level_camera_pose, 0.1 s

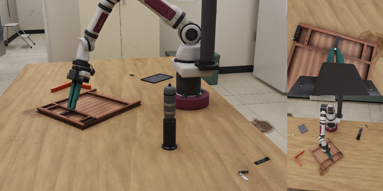R -285 455 1216, -23 90 -38, -87 -1 50, 6. Camera 1254, -1 33 95, 100 2 0
R429614554477590462413499550006

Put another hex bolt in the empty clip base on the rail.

R429614554477590462413499550013
